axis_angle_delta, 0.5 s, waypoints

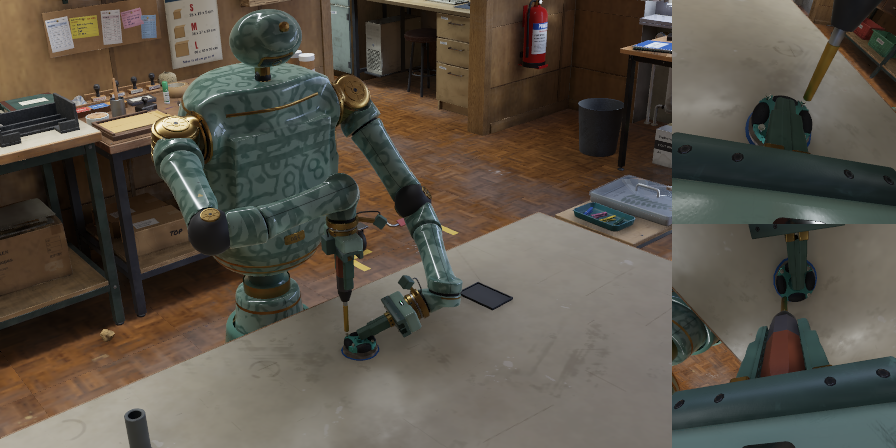R 400 -39 933, 0 0 -100, 97 -26 0, 31. L 436 -21 805, -34 -88 -33, -93 36 -1, 0. Base. Camera 1682 -1003 1797, -73 54 -41, 61 79 -4

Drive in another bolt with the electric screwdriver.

right position: 0.0 0.0 0.1; gripper: 2.1
left position: -0.1 0.0 -0.2; rotation: 1.00 -0.01 -0.07 0.4; gripper: 0.0
base: 0.0 0.0 0.0
